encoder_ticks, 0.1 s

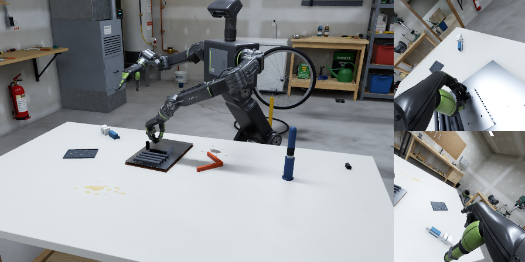R joints 44 61 -37 122 46 -61 37, 520 -240 1018, 33 9 -94, 91 24 34, 72, tips 15 -12 123, 15 106 123, 6 43 75, -10 40 66, -21 39 59. L joints 85 36 -111 86 95 -30 -11, 537 99 839, 0 0 -100, -55 84 0, 12, tips 15 -32 124, 23 -59 126, 6 -59 126, -10 -43 56, -22 -42 51. Torso joints 423. Base. Camera 1229 1495 1476, -52 -78 -36, -83 55 0
2546,2747,1627,3435,2566,1353,2466,72,15,-12,123,15,106,123,6,43,75,-10,40,66,-21,39,59,3020,2458,790,3023,3130,1707,1920,12,15,-32,124,23,-59,126,6,-59,126,-10,-43,56,-22,-42,51,423,0,0,2048

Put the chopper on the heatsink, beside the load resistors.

2546,2747,1627,3435,2566,1353,2466,72,15,-12,123,15,106,123,6,43,74,-10,40,66,-21,39,59,3004,2455,797,3007,3143,1706,1894,0,16,-44,121,23,-54,123,6,-52,123,-10,-44,55,-22,-42,51,423,0,0,2048
